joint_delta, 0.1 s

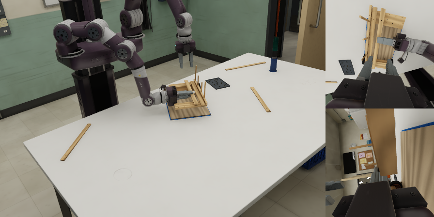R joints -40 88 29 51 -18 -79 94, 466 239 91, 54 84 0, 0 0 -100, 5. L joints 9 21 28 99 0 32 -42, 430 251 240, 1 0 -100, -54 -84 0, 40. Torso joints 785. Base. Camera 1553 -748 794, -71 52 -47, 62 78 -8

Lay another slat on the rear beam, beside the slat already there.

R499506495493500505502499 L500500500500500500501500 B500500500
